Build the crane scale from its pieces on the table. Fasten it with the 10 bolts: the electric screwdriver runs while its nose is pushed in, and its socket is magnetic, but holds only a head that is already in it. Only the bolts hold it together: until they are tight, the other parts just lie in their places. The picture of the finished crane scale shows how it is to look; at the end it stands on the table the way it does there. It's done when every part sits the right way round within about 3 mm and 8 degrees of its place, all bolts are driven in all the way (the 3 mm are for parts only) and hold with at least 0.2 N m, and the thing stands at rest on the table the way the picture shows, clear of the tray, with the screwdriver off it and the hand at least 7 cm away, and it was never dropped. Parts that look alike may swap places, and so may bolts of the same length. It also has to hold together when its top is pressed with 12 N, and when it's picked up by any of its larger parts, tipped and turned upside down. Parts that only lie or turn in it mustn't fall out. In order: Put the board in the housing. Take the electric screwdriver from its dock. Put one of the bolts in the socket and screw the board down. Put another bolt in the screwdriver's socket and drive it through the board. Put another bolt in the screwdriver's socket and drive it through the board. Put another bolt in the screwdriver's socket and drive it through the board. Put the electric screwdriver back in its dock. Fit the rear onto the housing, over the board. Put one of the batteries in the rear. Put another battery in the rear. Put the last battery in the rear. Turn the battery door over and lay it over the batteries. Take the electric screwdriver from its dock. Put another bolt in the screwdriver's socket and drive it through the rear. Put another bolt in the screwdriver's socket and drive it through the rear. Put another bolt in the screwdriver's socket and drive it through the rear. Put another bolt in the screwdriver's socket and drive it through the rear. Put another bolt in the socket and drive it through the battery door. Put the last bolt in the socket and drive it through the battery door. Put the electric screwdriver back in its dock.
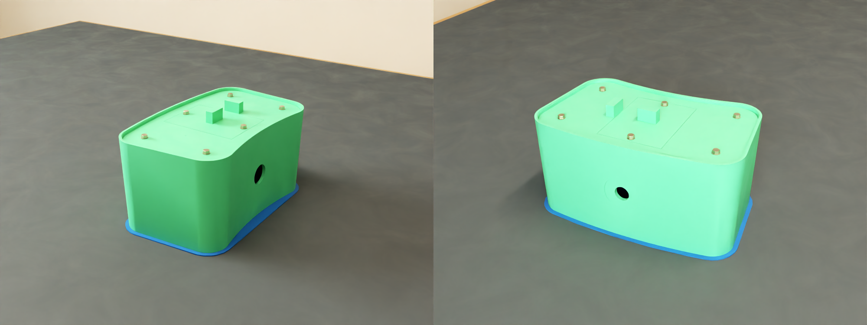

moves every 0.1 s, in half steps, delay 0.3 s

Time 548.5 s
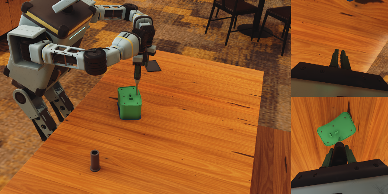C533 R506735660501600500510500600033e458685599 L517756725500600500405500532009e490701797

R501510498
R501510498
L501500498
hold
R501508498
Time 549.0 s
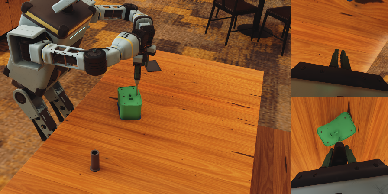C533 R506735660501600500510500600033e458686599 L517756725500600500405500532009e490700797

hold
hold
R501510498
hold
hold
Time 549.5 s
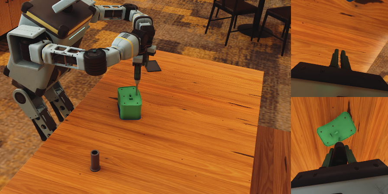C533 R506736660501600500510499600033e458686599 L517756725500600500405500532009e490701797

hold
hold
hold
hold
R499510497
